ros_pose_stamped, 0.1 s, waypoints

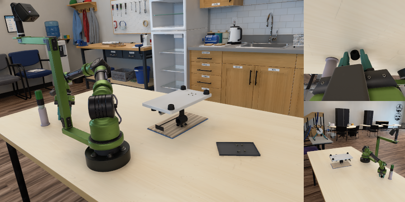R 100 491 784, -31 -18 -93, 50 -87 0, 36. Camera -481 -666 1258, 71 63 -32, 65 -76 -6
pose: {position: {x: 0.1004, y: 0.4912, z: 0.7842}, orientation: {x: 0.950, y: 0.253, z: -0.178, w: 0.049}}
gripper: {position: 0.0360}

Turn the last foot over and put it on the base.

pose: {position: {x: 0.1060, y: 0.4931, z: 0.7811}, orientation: {x: 0.917, y: 0.243, z: -0.305, w: 0.086}}
